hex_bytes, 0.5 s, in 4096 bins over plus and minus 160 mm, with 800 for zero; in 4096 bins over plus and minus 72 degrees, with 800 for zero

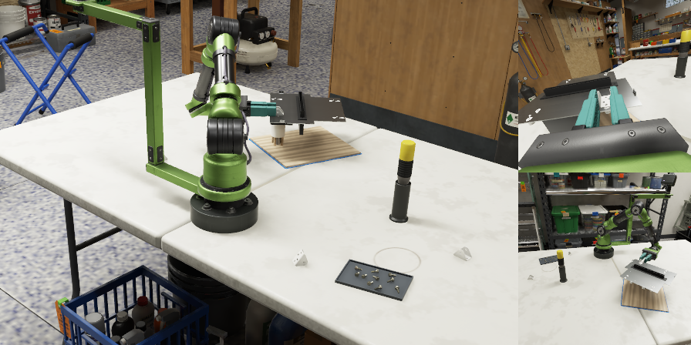R 58 712 1935, 100 0 -2, -2 1 -100, 22. Camera 1618, 1 43 90, 100 -3 0

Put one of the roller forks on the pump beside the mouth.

800811815800800800FFF
